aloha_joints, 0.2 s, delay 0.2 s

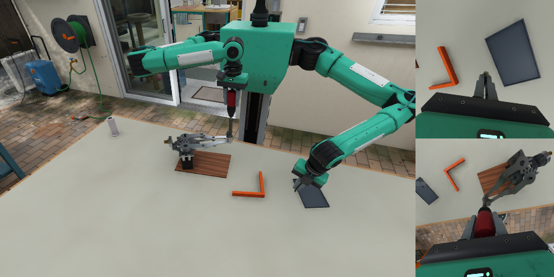R joints 92 22 -77 122 -81 100 -78, 399 -19 1079, 0 0 -100, 0 -100 0, 37. L joints 62 60 -80 104 -93 74 -151, 521 297 824, -9 -24 -97, 20 95 -26, 5. Torso joints 641. Base. Camera 1177 195 1510, -73 -31 -61, -37 93 -3
[1.077, 1.046, -1.394, 1.813, -1.623, 1.286, -2.639, 0.04, 1.611, 0.383, -1.351, 2.135, -1.413, 1.742, -1.368, 0.33, 0.641, 0.000, 0.000, 0.000]

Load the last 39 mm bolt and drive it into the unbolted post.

[1.043, 0.984, -1.317, 1.784, -1.361, 1.246, -2.345, 0.00, 1.703, 0.382, -1.361, 2.073, -1.335, 1.731, -1.415, 0.00, 0.641, 0.000, 0.000, 0.001]
